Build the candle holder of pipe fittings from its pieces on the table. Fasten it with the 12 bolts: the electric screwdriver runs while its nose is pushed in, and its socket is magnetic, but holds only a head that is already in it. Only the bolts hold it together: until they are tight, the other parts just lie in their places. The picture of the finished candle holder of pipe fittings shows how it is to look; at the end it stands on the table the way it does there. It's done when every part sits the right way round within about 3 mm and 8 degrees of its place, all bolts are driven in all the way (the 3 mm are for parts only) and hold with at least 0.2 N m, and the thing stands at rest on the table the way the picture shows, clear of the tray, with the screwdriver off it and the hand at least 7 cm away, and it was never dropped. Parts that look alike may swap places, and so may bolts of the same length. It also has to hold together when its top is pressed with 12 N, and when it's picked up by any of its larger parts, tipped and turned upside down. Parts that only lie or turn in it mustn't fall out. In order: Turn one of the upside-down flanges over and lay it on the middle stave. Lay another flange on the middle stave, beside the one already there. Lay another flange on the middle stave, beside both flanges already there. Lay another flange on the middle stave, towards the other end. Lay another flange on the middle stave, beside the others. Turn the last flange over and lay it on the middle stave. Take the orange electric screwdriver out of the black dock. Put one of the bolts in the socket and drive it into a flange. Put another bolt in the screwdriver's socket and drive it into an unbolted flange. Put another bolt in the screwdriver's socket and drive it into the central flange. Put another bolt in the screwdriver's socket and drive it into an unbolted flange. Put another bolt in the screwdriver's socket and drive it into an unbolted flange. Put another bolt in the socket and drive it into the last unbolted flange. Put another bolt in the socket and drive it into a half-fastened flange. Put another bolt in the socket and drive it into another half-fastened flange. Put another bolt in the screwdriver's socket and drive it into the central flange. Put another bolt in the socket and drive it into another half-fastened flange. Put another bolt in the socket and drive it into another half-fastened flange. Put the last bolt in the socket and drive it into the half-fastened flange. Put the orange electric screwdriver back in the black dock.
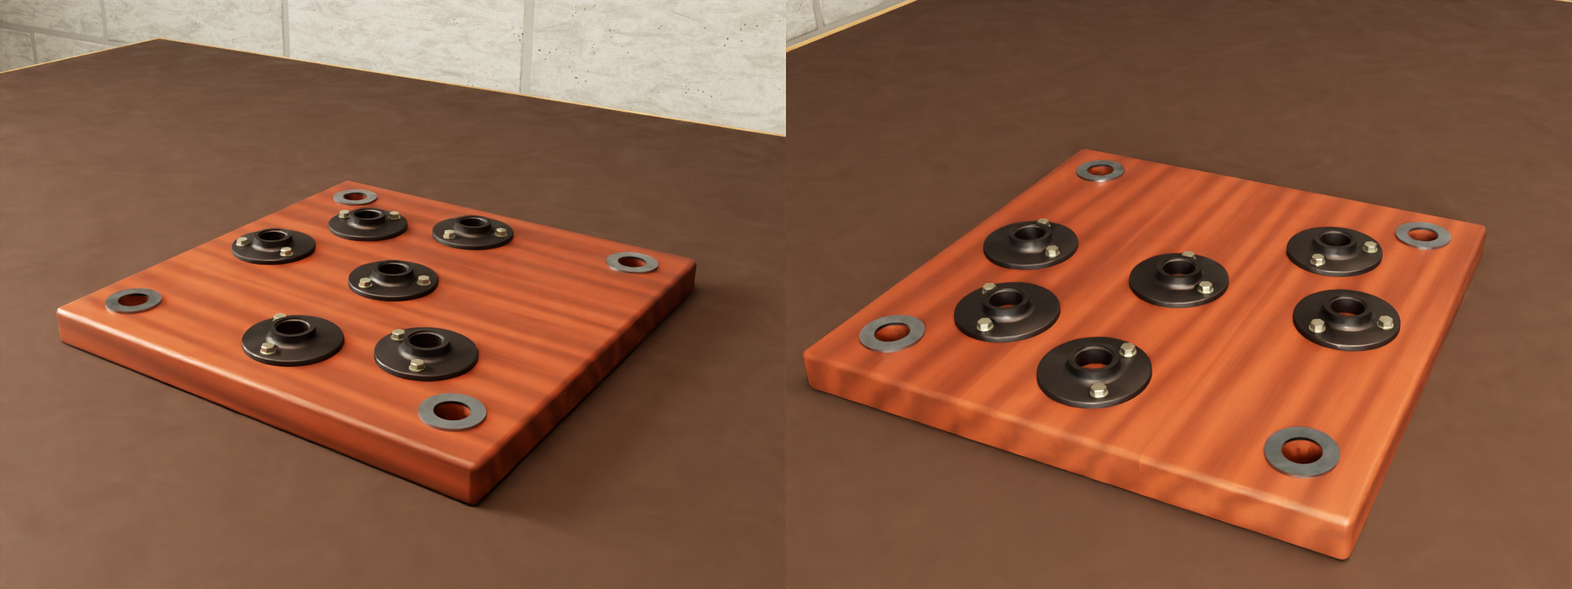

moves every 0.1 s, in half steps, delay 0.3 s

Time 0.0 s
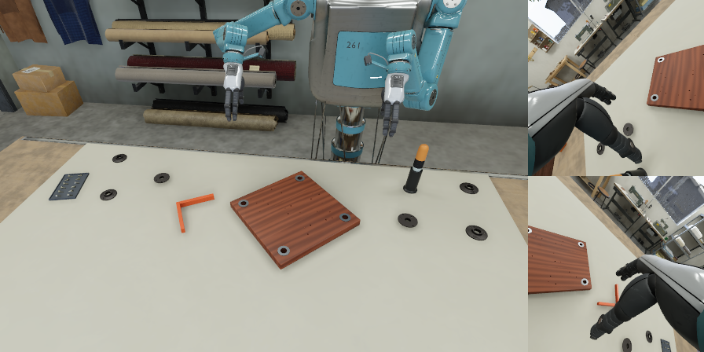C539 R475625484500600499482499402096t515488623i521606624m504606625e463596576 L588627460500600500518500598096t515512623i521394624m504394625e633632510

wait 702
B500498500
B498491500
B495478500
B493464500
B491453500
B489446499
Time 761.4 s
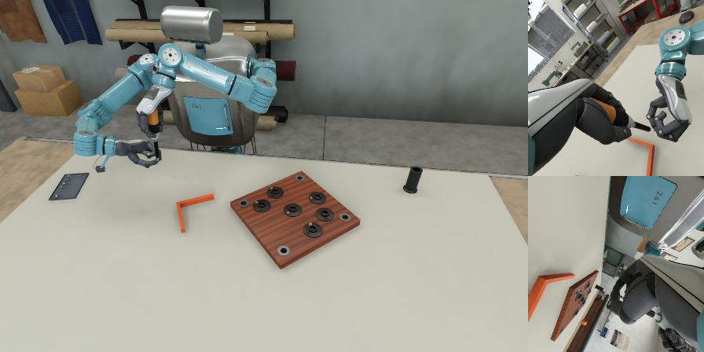C539 R408660459580537453551499586000t518542606i519553607m507545564e334648524 L413629458494600497546505589021t516478625i524440626m507443625e493614486

hold
hold
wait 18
R496500501502502501500 L504498501
R489502501504504499500 L509500499
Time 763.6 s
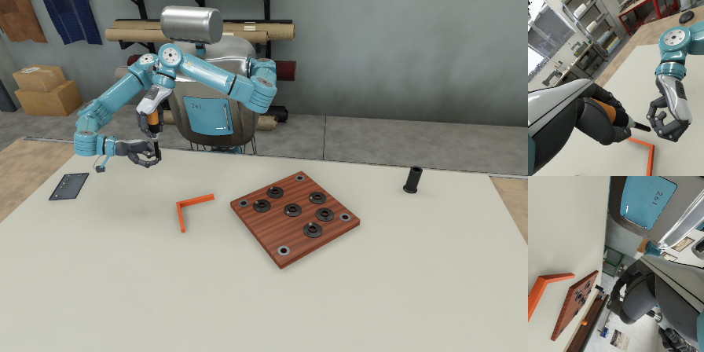C539 R408660459580537453551499586000t518542606i519553607m507545564e334648524 L413629458494600497546505589021t515478624i524441626m507443625e493614486

R474506502509512499500 L527504494
R457512503515520498500 L545510489m500503499
R437514508523530499500t500501499i500499499m500499501 L567514485499502497500
R420516509530538499500t500497500i500502500m500501503e442498557 L586518481499502496500
R407518509534542498500t499494501i499505501m500500505 L595520477
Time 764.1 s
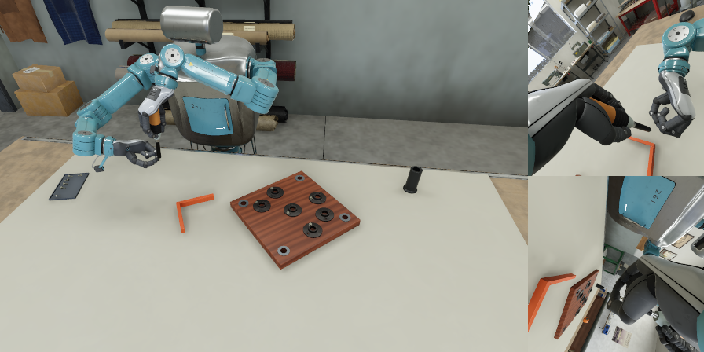C539 R405661459578539451554496584000t518542606i519553607m507545564e332649526 L416630457494600497546505589021t515478624i524441626m507443625e495615485

R405516508536542499500t499493501i499506501m500499504 L598518476501500496500
R403516508536544499500t500495501i499504501m500499503 L598520474
R401514507536544499500m500500502e454478561 L598520474499502496500
R401514507536544499500m500500502 L598520474e576516530
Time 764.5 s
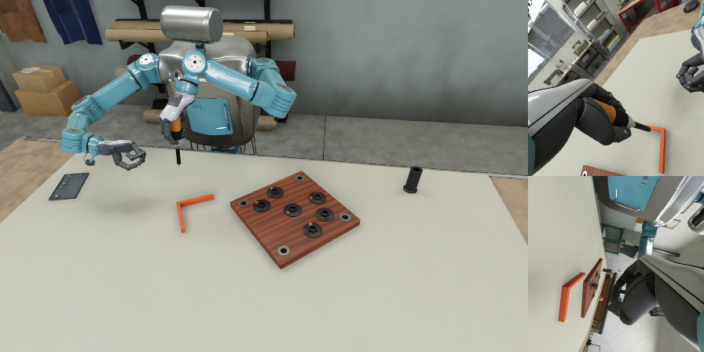C539 R389665461564549441574480564000t518539606i519555607m507545567e321649538 L433634453496600497547505588021t515478624i524441626m507443626e511620486

R404512506536544499500m500500502 L598520476501502496500
R404514506536544499500m500500502 L599520477501500496500
R405516504536544499500m500500502 L599522477499500496500
R403514503534544498500m500500502 L598522474
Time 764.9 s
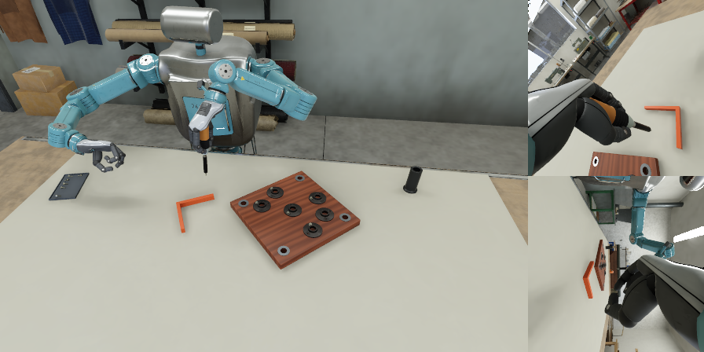C539 R367668463545565439589465529002t518535607i518559608m507544570e312645551 L454638447498600496548504588021t515478624i524441626m507443626e528625491

R403512503534544498500 L598520476501500496500
R403514503536544499500m500500502e490474520 L598520476501502496500
R403516501536544499500 L598520476499502497500
R403518501536546499500 L599520477499500497500e540500540
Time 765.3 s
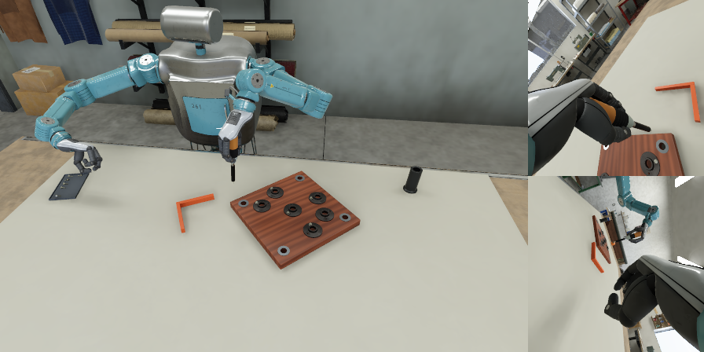C539 R345672464528580446591461489002t518534607i518559608m507544573e307640560 L476643441501600496548503588021t515478624i524441626m507443626e541629499

R408524501535544501500 L598520476499500496500
R414534500535544501500 L598522476
R422546501534542500500 L598522476499500496500
R437548499530536499500 L598520476499502496500t502488498
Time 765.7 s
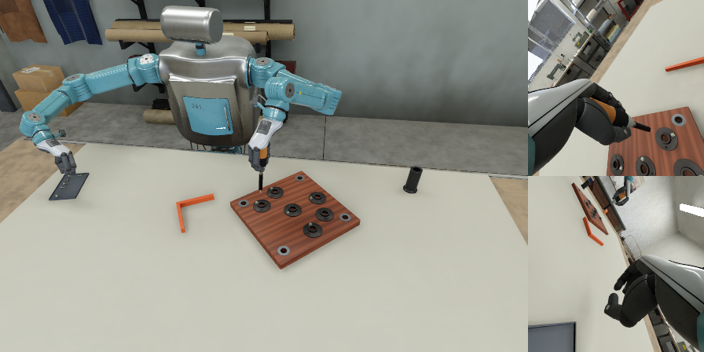C539 R324676466514592462580467450002t518534607i518559608m507544574e306636563 L497648436503600496549502587021t515478624i524441626m507443626e551630508

R452544500523530499500 L598520476
R469530499515520500500 L596520475499500497500
R485516500508510502500 L593522477499500496500
R494506500504504501500 L582522479
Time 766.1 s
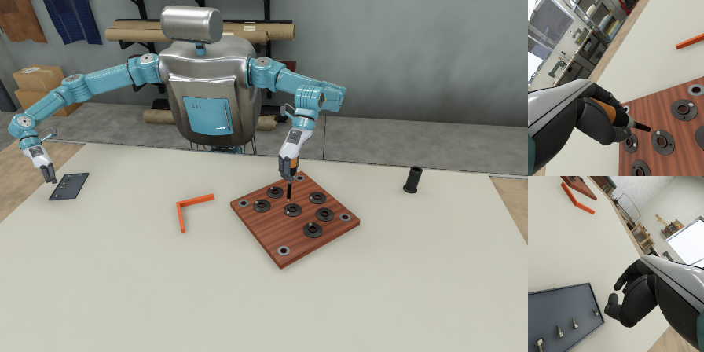C539 R307685467507598483560482422002t518534607i518559608m507544574e307636559 L518653430505600495550501587021t516478624i524441626m507443626e556631513

R498502499 L564526484499500497500
L543528490t501488498
L525526495
L509516497m499504498
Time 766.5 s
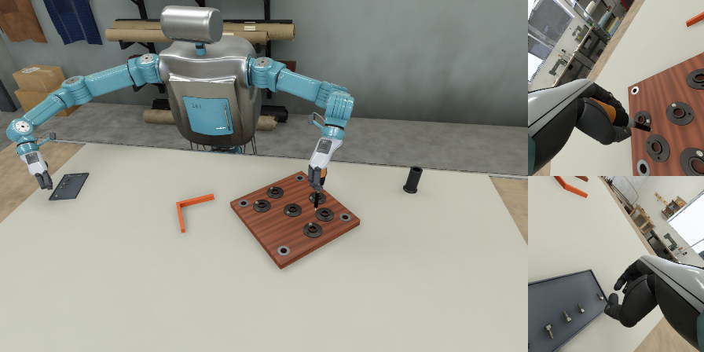C539 R303689467506599490552489415002t518534607i518559608m507544574e308637556 L538658425507600495550501586021t516478624i524440626m507443626e556632514

L503508499
L499504502
hold
hold
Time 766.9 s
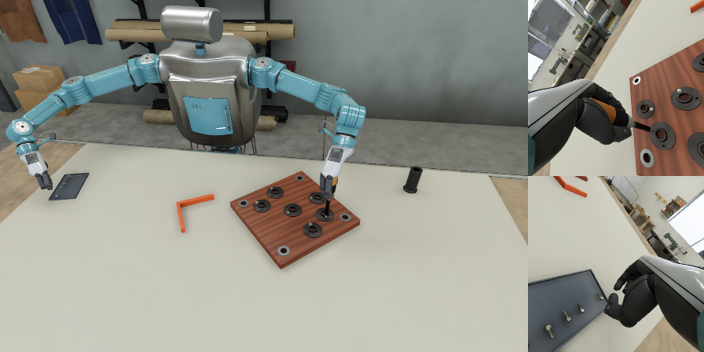C539 R303690467506599490552489415002t518534607i518559608m507544574e308637556 L544663423508600494550501586021t516478625i524440626m507443626e556633514

L500498500500502500500
hold
hold
hold
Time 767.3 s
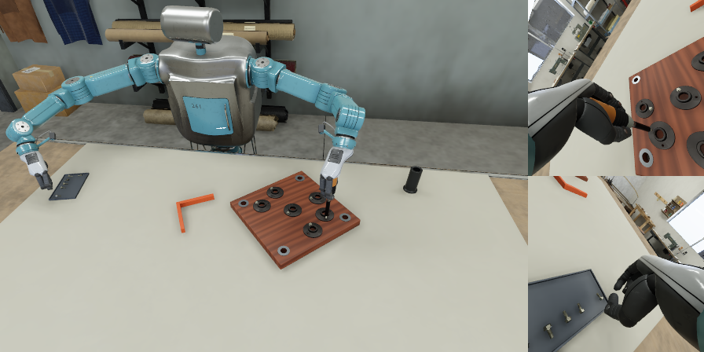C539 R303689467506599490552489415002t518534607i518559608m507544574e308637556 L544664423508600494550501586021t516478625i524440626m506444625e556633514

Li498508497
hold
hold
hold
Lm500503499
Lt501488498
hold
hold
hold
Lt500488497
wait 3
